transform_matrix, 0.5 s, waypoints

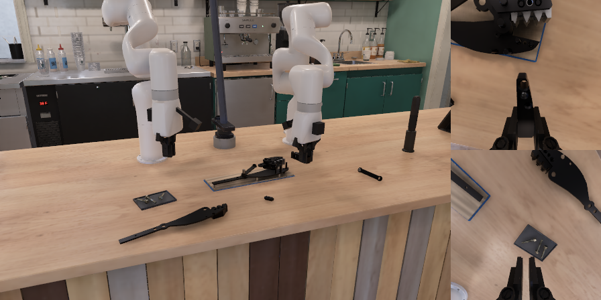R 449 -321 929, 0 0 -100, 76 -65 0, 8. L 483 127 866, 0 0 -100, -29 96 0, 18. Camera 1464 -474 1268, -90 29 -32, 31 95 -1
right matrix: 0.651 0.759 -0.001 0.449 0.759 -0.651 0.001 -0.321 0.000 -0.001 -1.000 0.929; gripper: 0.008
left matrix: -0.958 -0.286 0.005 0.483 -0.286 0.958 -0.001 0.127 -0.004 -0.003 -1.000 0.866; gripper: 0.018

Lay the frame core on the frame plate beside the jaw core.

right gripper: 0.009
left matrix: -0.959 0.284 0.000 0.461 0.284 0.959 -0.004 0.093 -0.001 -0.004 -1.000 0.868; gripper: 0.006
